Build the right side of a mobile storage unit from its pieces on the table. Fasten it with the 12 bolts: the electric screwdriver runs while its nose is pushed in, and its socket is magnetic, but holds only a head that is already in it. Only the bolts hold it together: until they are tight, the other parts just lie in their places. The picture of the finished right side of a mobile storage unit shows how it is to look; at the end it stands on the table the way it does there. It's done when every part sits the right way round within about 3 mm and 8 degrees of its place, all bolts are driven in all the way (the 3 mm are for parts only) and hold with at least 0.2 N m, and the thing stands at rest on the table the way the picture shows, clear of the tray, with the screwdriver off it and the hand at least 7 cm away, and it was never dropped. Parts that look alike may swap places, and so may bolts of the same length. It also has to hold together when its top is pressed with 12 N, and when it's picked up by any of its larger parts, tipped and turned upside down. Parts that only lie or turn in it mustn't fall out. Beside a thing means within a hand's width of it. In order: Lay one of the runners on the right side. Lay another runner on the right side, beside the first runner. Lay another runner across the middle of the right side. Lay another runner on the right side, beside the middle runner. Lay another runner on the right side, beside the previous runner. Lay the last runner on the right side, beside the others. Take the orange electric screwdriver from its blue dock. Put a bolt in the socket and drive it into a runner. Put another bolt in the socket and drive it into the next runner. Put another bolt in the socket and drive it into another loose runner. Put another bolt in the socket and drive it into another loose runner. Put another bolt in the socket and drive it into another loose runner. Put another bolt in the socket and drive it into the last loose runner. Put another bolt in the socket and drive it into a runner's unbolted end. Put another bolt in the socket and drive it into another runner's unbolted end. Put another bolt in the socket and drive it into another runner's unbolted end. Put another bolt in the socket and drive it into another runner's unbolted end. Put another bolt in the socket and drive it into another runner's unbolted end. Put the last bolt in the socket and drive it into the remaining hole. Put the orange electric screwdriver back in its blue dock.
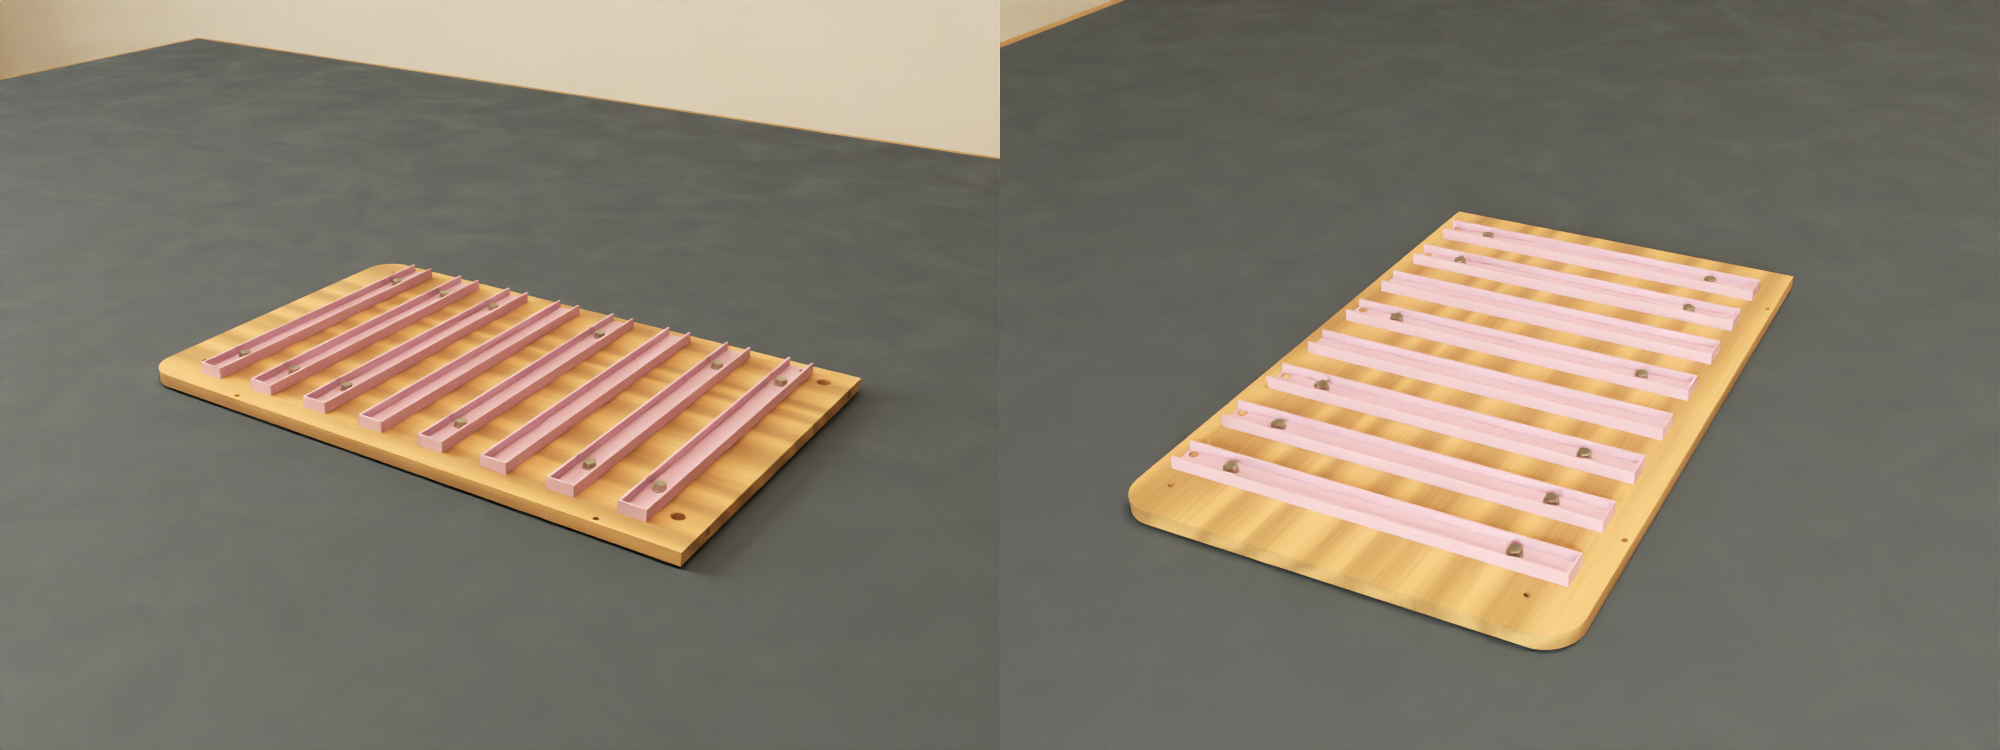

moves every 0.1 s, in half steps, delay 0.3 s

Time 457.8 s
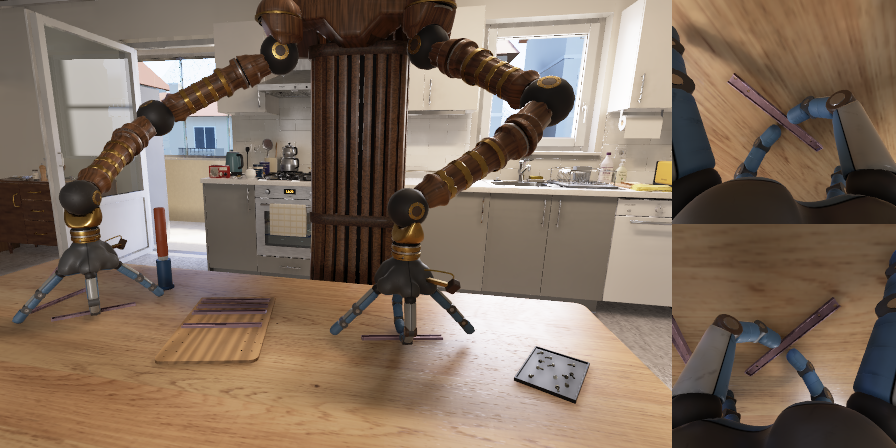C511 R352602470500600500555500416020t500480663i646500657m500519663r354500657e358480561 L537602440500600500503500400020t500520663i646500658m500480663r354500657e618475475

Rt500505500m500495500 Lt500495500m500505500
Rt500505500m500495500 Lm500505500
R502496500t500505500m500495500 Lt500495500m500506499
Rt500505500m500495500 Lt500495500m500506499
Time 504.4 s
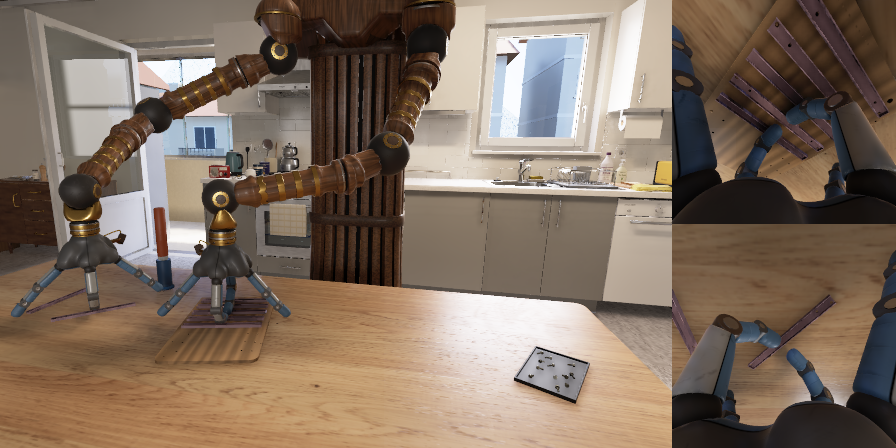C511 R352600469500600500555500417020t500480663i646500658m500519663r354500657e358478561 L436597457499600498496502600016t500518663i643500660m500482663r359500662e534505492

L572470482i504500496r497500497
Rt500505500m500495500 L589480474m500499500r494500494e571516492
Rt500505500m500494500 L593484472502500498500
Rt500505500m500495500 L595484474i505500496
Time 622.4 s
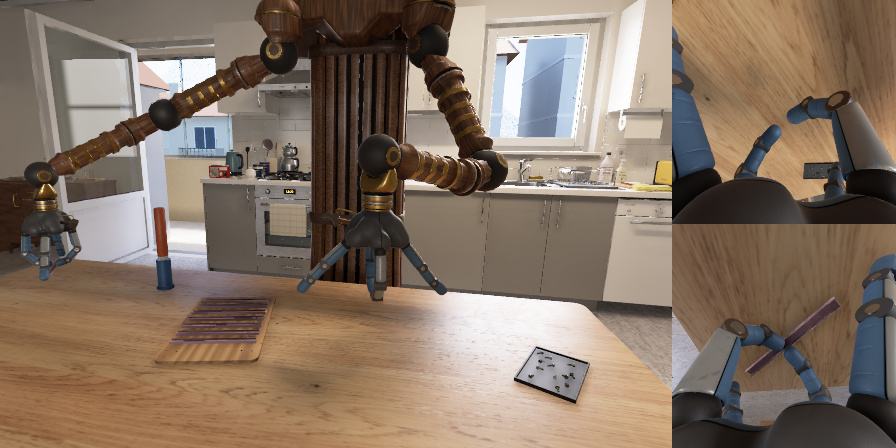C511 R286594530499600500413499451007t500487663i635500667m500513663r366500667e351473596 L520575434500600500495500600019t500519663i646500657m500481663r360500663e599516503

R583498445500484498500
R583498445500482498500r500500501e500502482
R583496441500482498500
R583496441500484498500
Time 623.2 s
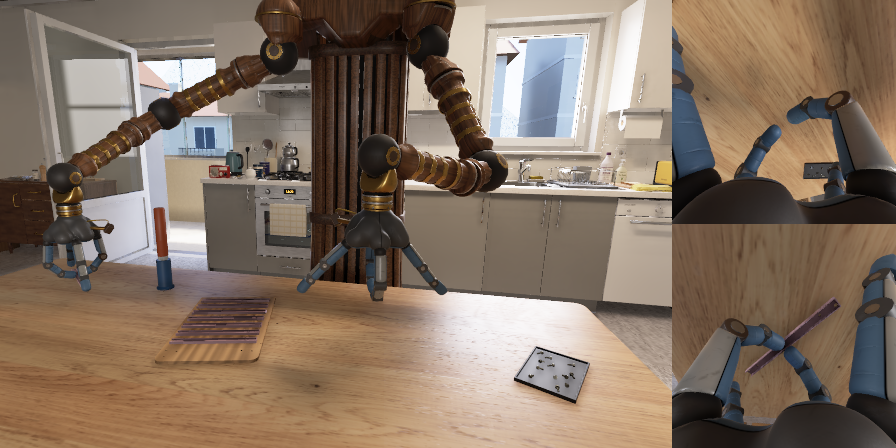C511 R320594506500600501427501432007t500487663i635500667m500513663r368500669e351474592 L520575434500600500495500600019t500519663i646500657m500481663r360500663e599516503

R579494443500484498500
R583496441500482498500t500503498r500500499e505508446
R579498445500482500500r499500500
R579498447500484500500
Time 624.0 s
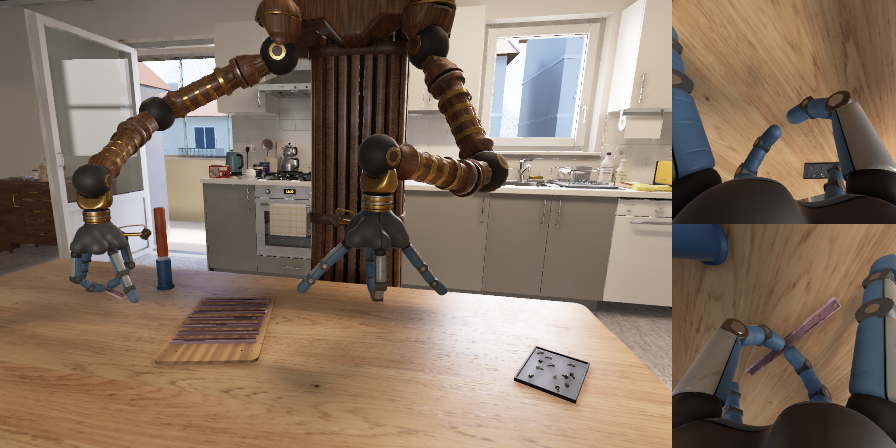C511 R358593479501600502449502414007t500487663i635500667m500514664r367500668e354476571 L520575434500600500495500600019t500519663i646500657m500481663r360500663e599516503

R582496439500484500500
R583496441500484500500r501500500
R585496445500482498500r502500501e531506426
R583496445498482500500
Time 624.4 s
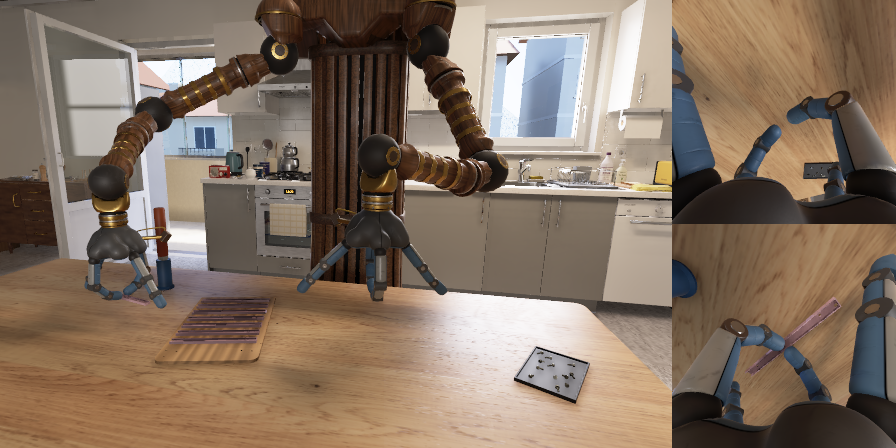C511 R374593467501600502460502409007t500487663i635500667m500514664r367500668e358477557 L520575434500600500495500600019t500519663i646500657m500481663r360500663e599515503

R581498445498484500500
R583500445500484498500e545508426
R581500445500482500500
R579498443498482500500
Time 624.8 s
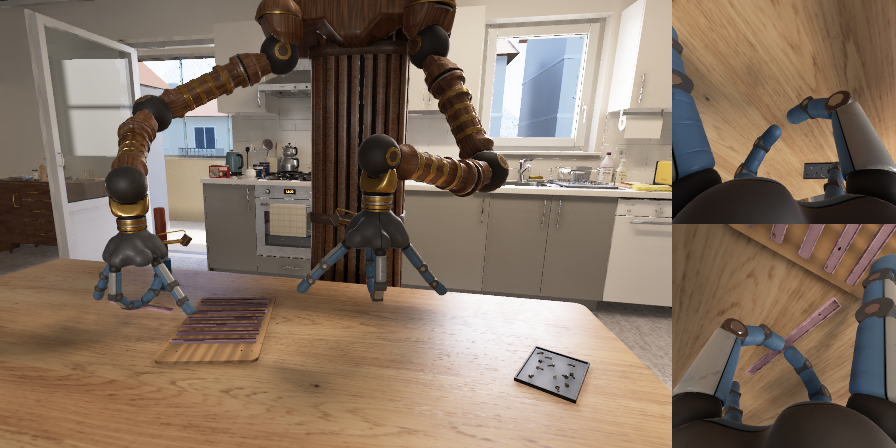C511 R392592454501600502472502404007t500487663i635500667m500514664r368500668e365478542 L520575434500600500495500600019t500519663i646500657m500481663r360500663e599516503

R581494443498484500500e556500429
R583494445500484500500
R585496445498484500500m500496497
R585498445498482500500t500502499e568502432
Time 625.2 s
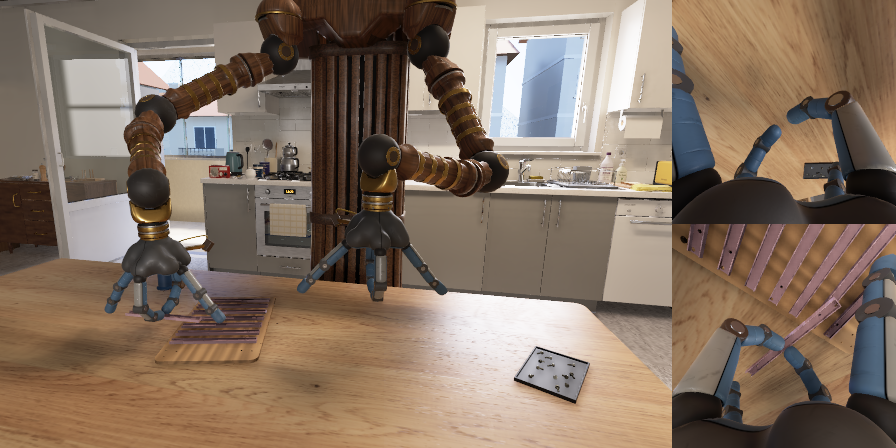C511 R412593440501600503487503401007t500487663i635500667m500514664r368500668e376479527 L520575434500600500495500600019t500519663i646500657m500481663r360500663e599516503

R581498447498482500500
R568506456498486500500
R551518470500490498500
R528520482
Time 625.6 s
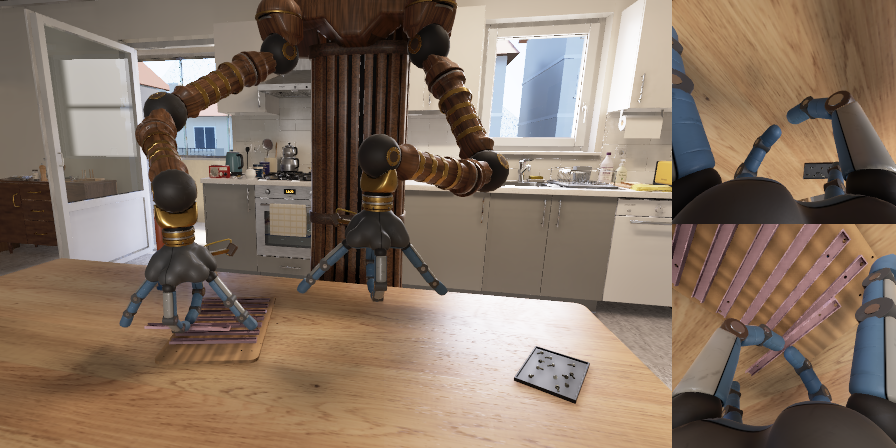C511 R429592429501600503499503400007t500487663i635500667m500513663r368500668e391479512 L521575434500600500495500600019t500519663i646500657m500481663r360500663e599516503

R508520495498498500500
R500512502
R500504504
hold
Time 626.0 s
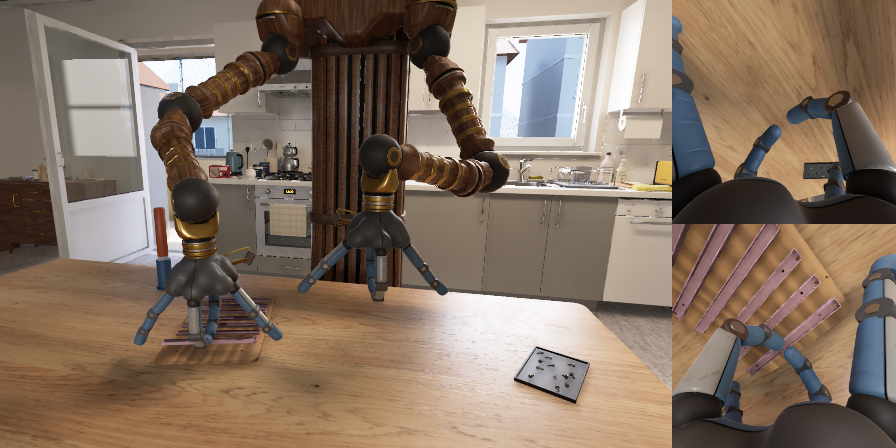C511 R438597422501600504505504400007t500487663i635500667m500513663r368500668e400481507 L521575434500600500495500600019t500519663i646500657m500481663r360500663e599516503

hold
hold
hold
hold
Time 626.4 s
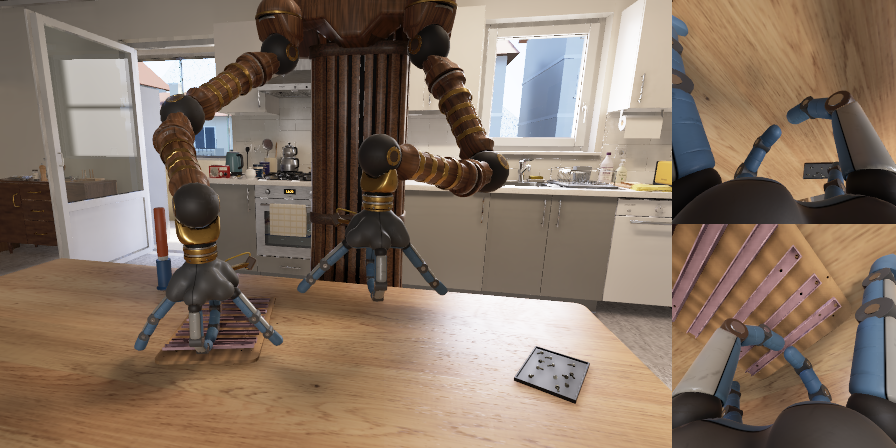C511 R438598422501600503505503400007t500487663i635500667m500513663r368500668e400482507 L521575434500600500495500600019t500519663i646500657m500481663r360500663e599516503

hold
hold
hold
hold
hold
hold
hold
Rm500497498
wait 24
Rt500503498
hold
hold
Rt500502498
hold
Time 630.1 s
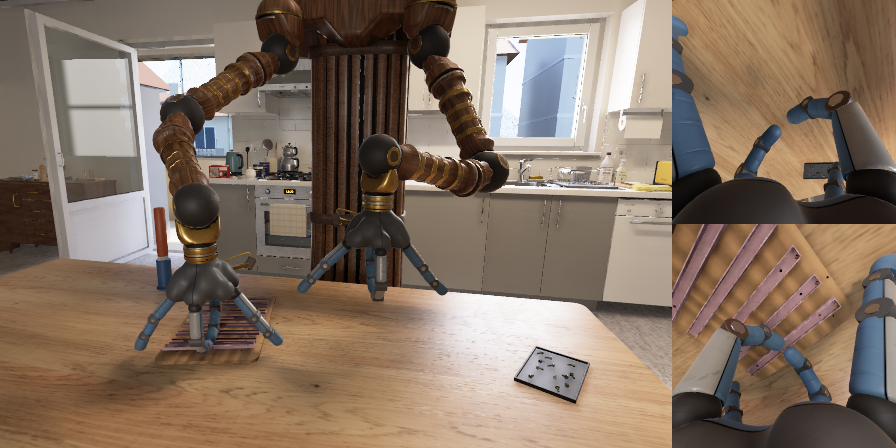C511 R438598422501600503505503400007t500488663i635500667m500514664r368500668e400482507 L521575434500600500495500600019t500519663i646500657m500481663r360500663e599516503

hold
hold
hold
hold
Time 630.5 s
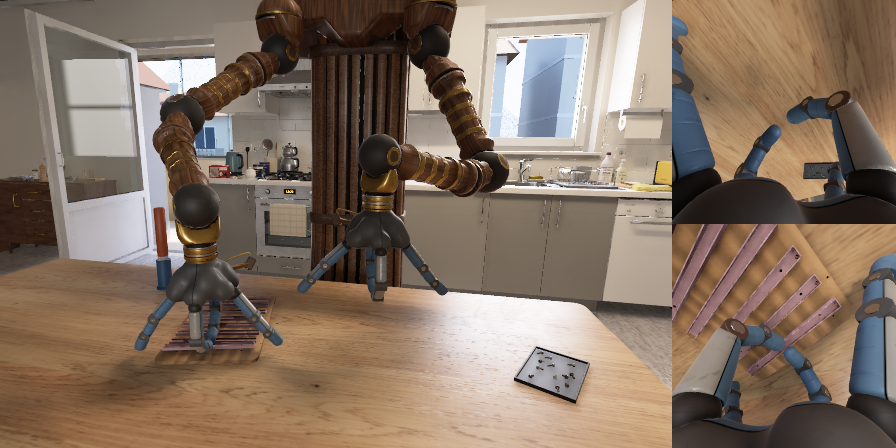C511 R438598422501600503505503400007t500488663i635500667m500514664r368500668e400482507 L521575434500600500495500600019t500519663i646500657m500481663r360500663e599516503

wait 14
Rm500496497
hold
Rt500502499
hold
hold
hold
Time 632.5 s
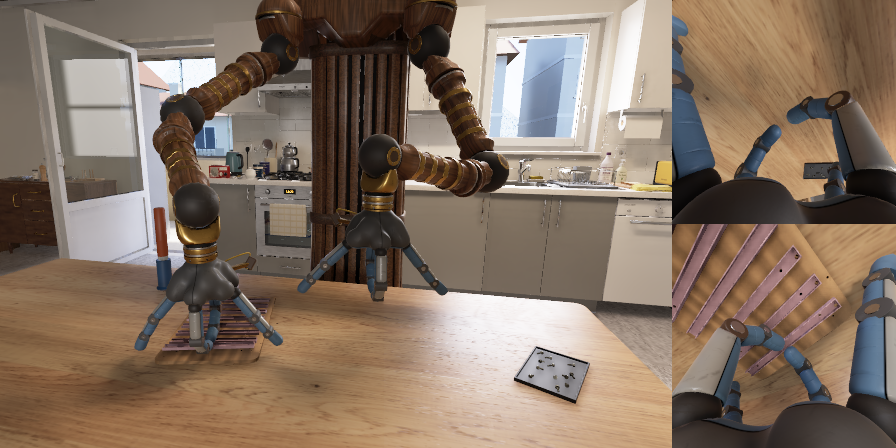C511 R438598422501600503505503400007t500487663i635500667m500513663r368500668e400482507 L521575434500600500495500600019t500519663i646500657m500481663r360500663e599516503

hold
Rm500497498
hold
hold
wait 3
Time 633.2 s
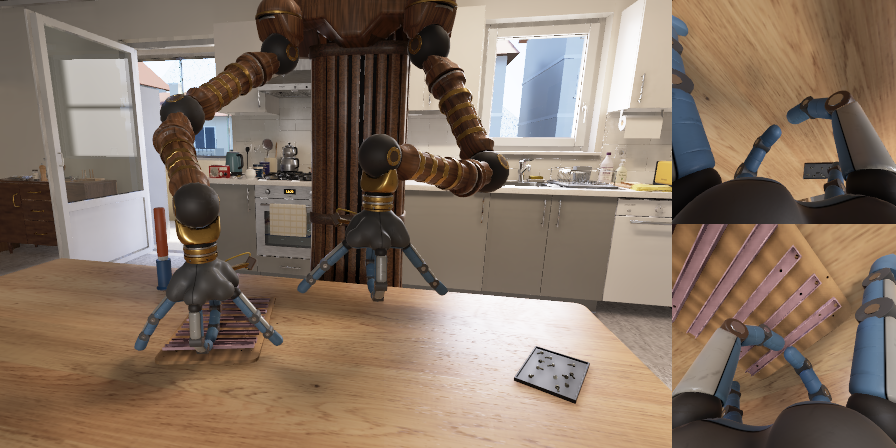C511 R438598422501600503505503400007t500487663i635500667m500513663r368500668e400482507 L521575434500600500495500600019t500519663i646500657m500481663r360500663e599516503

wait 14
Rt500503498
hold
hold
Rt500502498
hold
hold
hold
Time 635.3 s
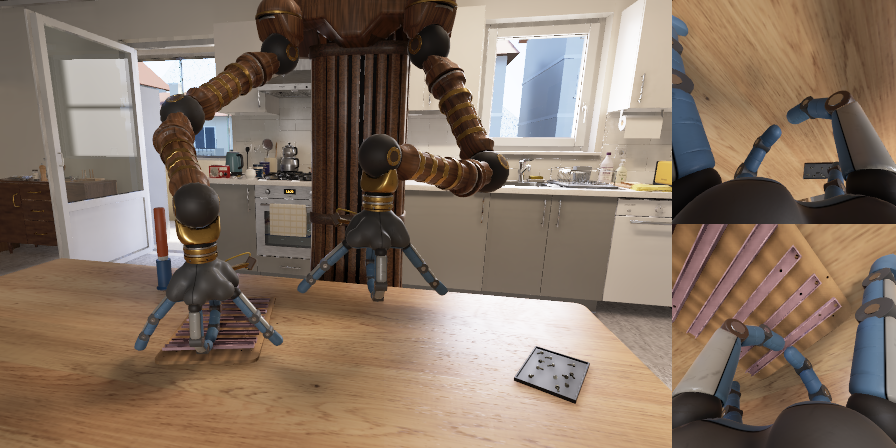C511 R438598422501600503505503400007t500488663i635500667m500514663r368500668e400482507 L521575434500600500495500600019t500519663i646500657m500481663r360500663e599516503

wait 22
R500500502500500502500
R498504502498502504500e511496491
R498506502
R500504502
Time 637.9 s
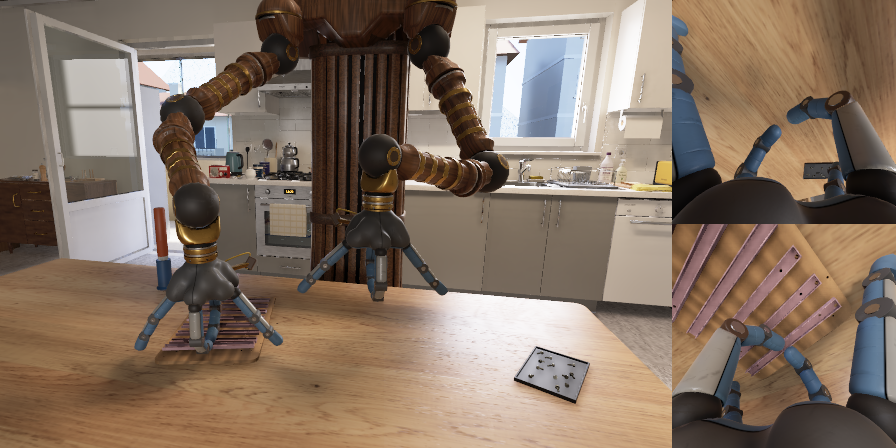C511 R438598422501600503505503400007t500488663i635500667m500514663r368500668e401482507 L521575434500600500495500600019t500519663i646500657m500481663r360500663e599516503

hold
R500502502
hold
R500500504
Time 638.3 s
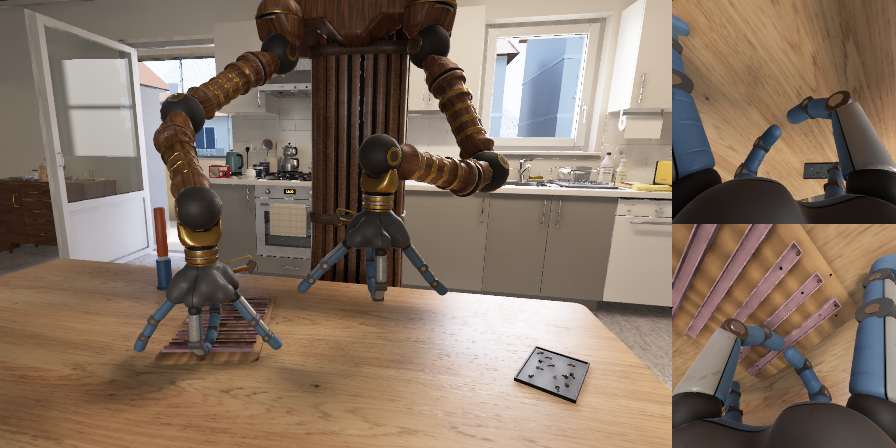C511 R438599422500600502504502400007t500488663i635500667m500514663r368500668e401481507 L521575434500600500495500600019t500519663i646500657m500481663r360500663e599516503

hold
R500500500
Rm499497498
R500502502
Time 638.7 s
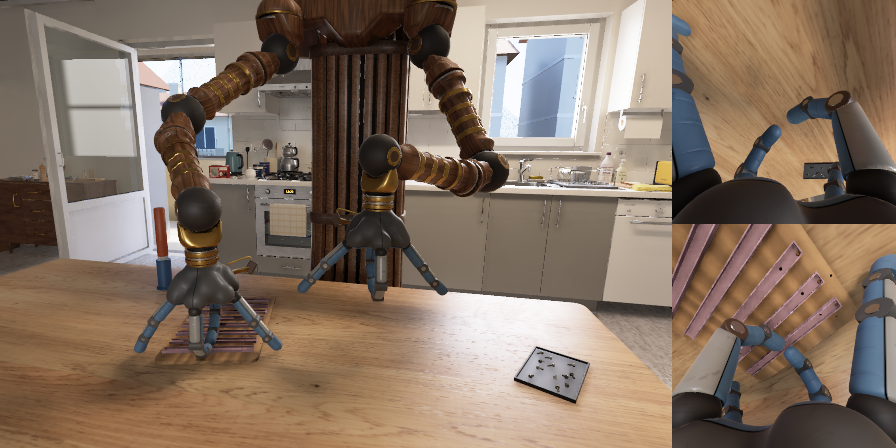C511 R438600422500600502504502400007t500488663i635500667m501514663r368500668e401482507 L521575434500600500495500600019t500519663i646500657m500481663r360500663e599516503

hold
hold
hold
hold
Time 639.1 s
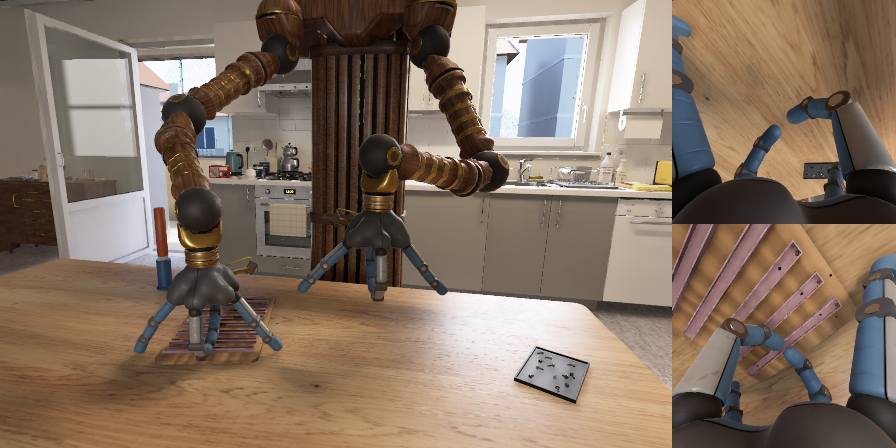C511 R438600422500600502504502400006t500487663i635500667m500513663r368500668e402482507 L521575434500600500495500600019t500519663i646500657m500481663r360500663e599516503

Rm500497498
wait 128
Rm499498499
hold
hold
hold
hold
hold
hold
hold
hold
hold
hold
hold
hold
hold
hold
hold
hold
hold
hold
hold
hold
hold
hold
hold
hold
hold
hold
Rm500498499
hold
hold
hold
hold
hold
hold
hold
hold
hold
hold
hold
hold
hold
hold
hold
hold
hold
hold
hold
hold
hold
hold
hold
hold
hold
hold
hold
hold
hold
hold
hold
hold
hold
hold
hold
hold
hold
hold
hold
hold
hold
hold
hold
hold
hold
hold
hold
hold
hold
hold
hold
hold
hold
hold
hold
hold
hold
hold
hold
Rm500497498
hold
hold
hold
hold
hold
hold
hold
hold
hold
hold
hold
hold
hold
hold
hold
hold
hold
hold
hold
hold
hold
hold
hold
hold
hold
hold
hold
hold
hold
hold
hold
hold
hold
hold
hold
hold
hold
hold
hold
hold
hold
hold
hold
hold
hold
hold
hold
hold
hold
hold
hold
hold
hold
hold
hold
hold
hold
hold
hold
hold
hold
hold
Rm501497498
hold
hold
hold
hold
hold
hold
hold
hold
hold
hold
hold
hold
hold
hold
hold
hold
hold
hold
hold
hold
hold
hold
hold
hold
hold
hold
hold
hold
hold
hold
hold
hold
hold
hold
hold
hold
hold
hold
hold
hold
hold
hold
hold
hold
hold
hold
hold
Ri503500498m500498499 L502498502
Rt500501500i501500499m500499500 L508500499
Rt500499500i501500500m500501500 L516504495
Rt500498500 L535508491500502500500
Rt500497500i499500501m500503500 L553510487t500499500e528494504
R502488504t500497500m500503500 L572514482m500501500
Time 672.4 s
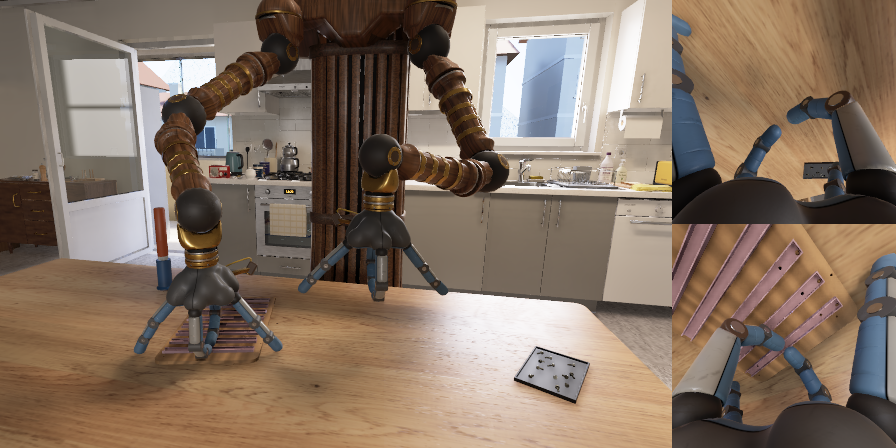C511 R438600422500600502504502400006t500488663i635500666m500513663r368500668e402482507 L522576434500600500495500600019t500519663i646500657m500481663r360500663e600516503

R500476504t500497500i503500498m500504500r496500497 L584518479t500498500m500502500
R497460510500498500500i507500494r491500494 L588520478500502500500t500498498i499500501m500503498r495500495e537492513
R490446519500496500500r489500492 L593520474t500495497i493500506m500507496r498500498
R477436536500494500500t500499500i505500496r491500493 L593522472t500493495m500510493r502500501
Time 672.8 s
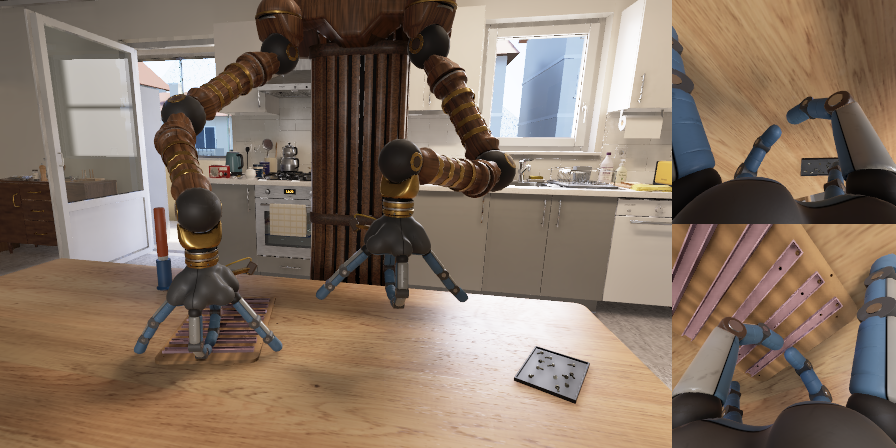C511 R438599422500600502504502400012t500484663i635500667m500516663r368500668e400481507 L535579430500600500496500600018t500518663i646500657m500481663r360500663e607516507

R467434555500490498500t500499500i505500496r494500495e427468536 L591522474t500494496i492500506m500510494r505500504e534488503
R458432563500488498500i505500496 L593518474500502498500t500494496i492500506m500510493r505500504
R454432564502488498500i505500496r498500498 L595516474t500497499i492500506m500505498r504500503
R456434566502488500500i505500495 L593518474t500498500i492500505m500502500r503500502
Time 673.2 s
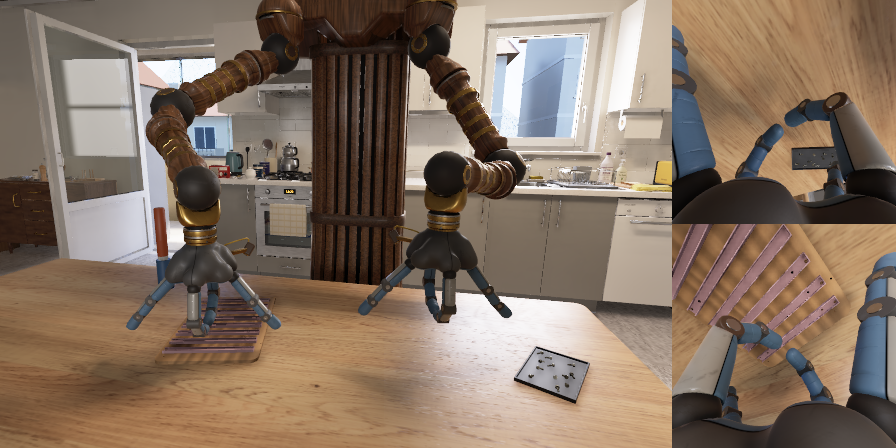C511 R434585430500600501509501400016t500482663i639500664m500518663r357500660e386475514 L558585423499600500497500600001t500511659i640500663m500490657r366500667e616514511

R456434568502488500500t500499500m500501500e437458551 L593518474498500500500t500499501i492500505m500500501r503500502e526482496
R454438570502488498500i504500496r499500499 L591518474498502500500t500498500i492500505m500502500
R452442568502488498500 L588518476t500499500i492500505m500501500r501500501
R450446572502488500500i505500496 L578514481t500498500i491500505m500502500
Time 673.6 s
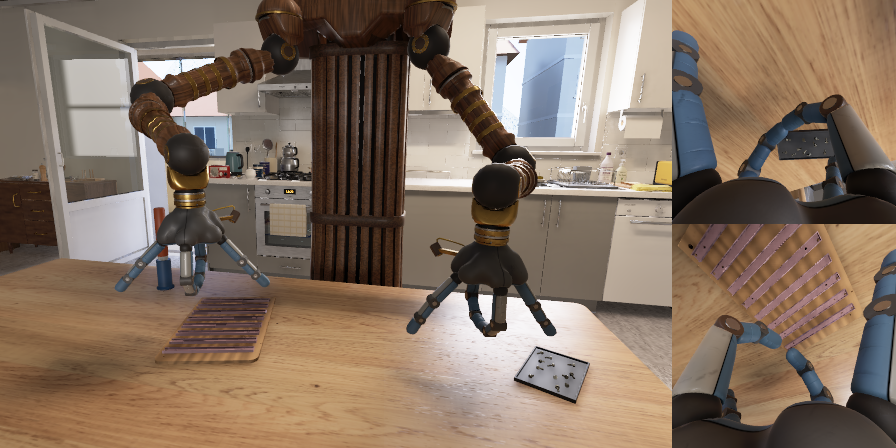C511 R425572442499600500518500402016t500482663i642500661m500518663r355500658e369466527 L576589418500600501498499600000t500510659i631500669m500493657r370500670e623510512

R449448576502488500500i505500496e450458564 L564512485t500503503i515500490m500495505r488500490e515484489
R447452578502488498500i505500496 L543508490t500503503i520500486
R447458578502488498500i502500498 L527504494r487500490
R449462580502488500500 L512502499i511500491r490500492
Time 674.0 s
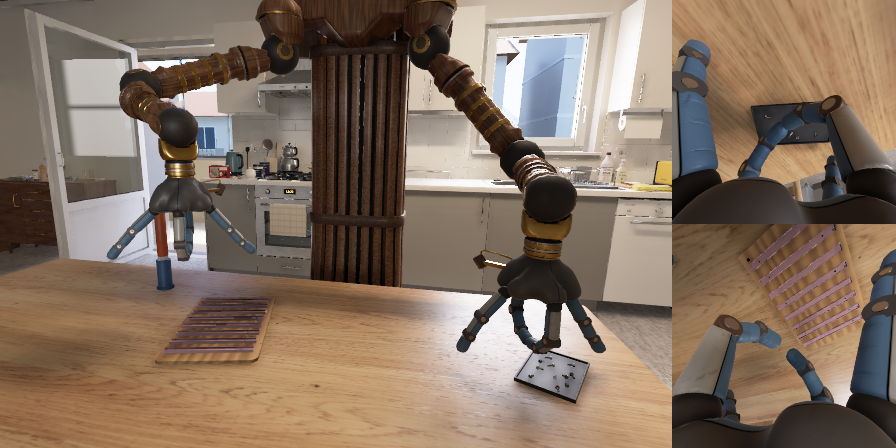C511 R413558460499600500528500404018t500481663i644500659m500519663r354500658e356458542 L596593412499600501500499600000t500510660i624500673m500492659r371500671e627507511

R449464582502488500500m500501500e467460575 Li506500495r493500494
R447466582502488500500 Lr495500496
R449468580502488498500 Lr495500496
R449466582502488498500
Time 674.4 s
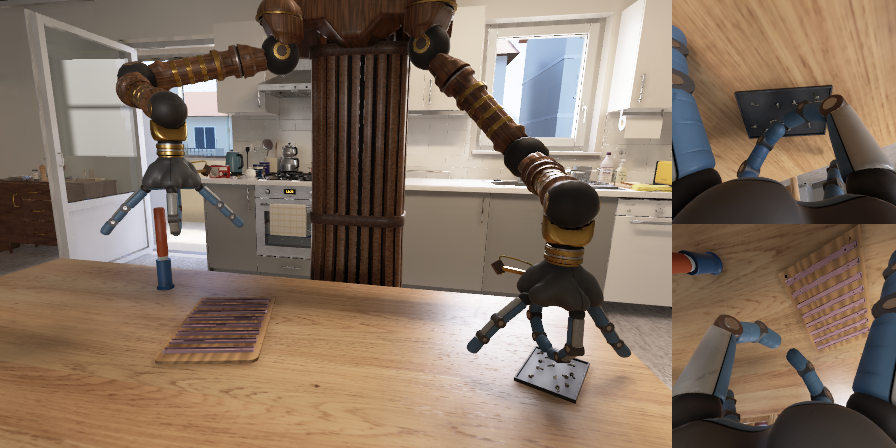C511 R401549477500600500537500407018t500481663i646500657m500519663r354500658e346449561 L600594411499600500499500600005t500512663i644500659m500488662r361500663e628506511

R449464582502488500500e485452585 Lr495500496
R449466582502488500500
R447470580500488500500
R454474570500490500500 L500500502500502500500
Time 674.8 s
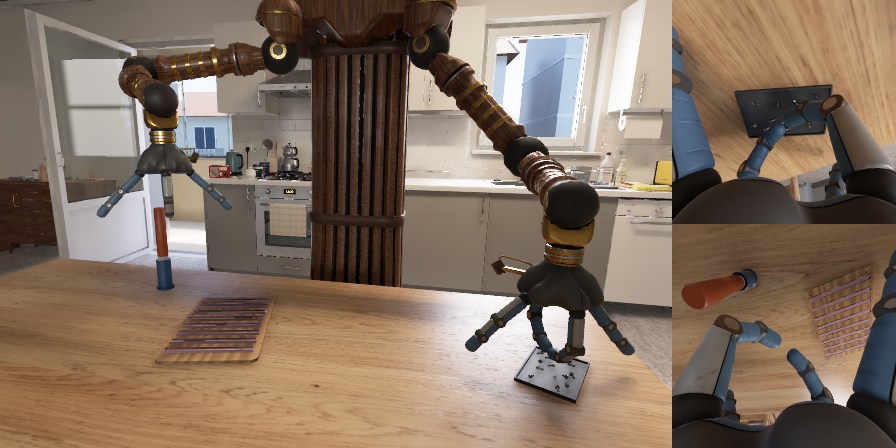C511 R391543493500600500544500410019t500481663i646500657m500520663r354500658e342440582 L600594411500600500499500600005t500512663i646500658m500488662r357500661e627506511

R463476555502492500500 Lr499500499
R477482538502494500500 L502498502
R488490523
R493494511
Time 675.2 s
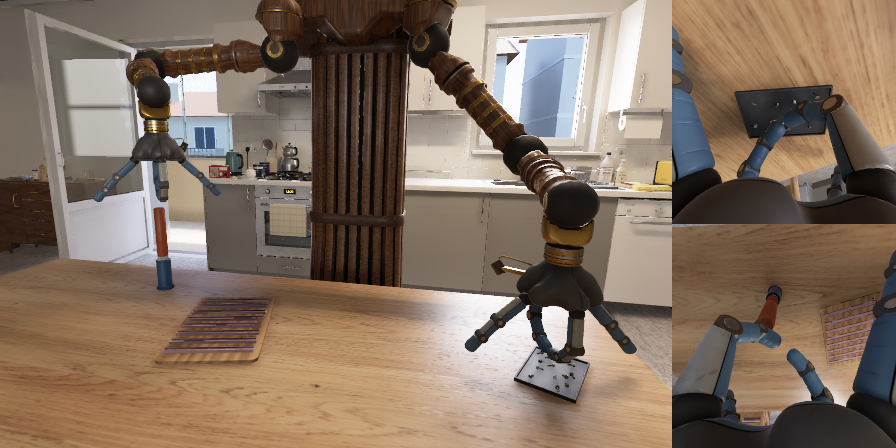C511 R379536510500600499553500415019t500481663i646500657m500520663r354500658e341432601 L600594411500600500500500600005t500512663i646500658m500488662r354500658e627505510

hold
hold
hold
hold
